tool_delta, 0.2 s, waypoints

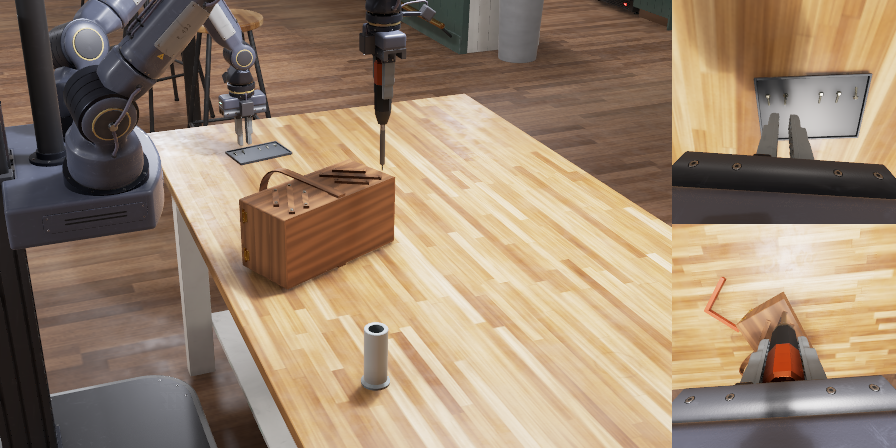R 88 573 1780, 1 100 0, 34 -1 -94, 32. L -241 866 2283, 1 100 0, 92 -1 39, 11. Base. Camera 1673, 0 44 90, 100 1 0

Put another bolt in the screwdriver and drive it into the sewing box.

R500500498500500500469 L509499508500500500500 B500500500
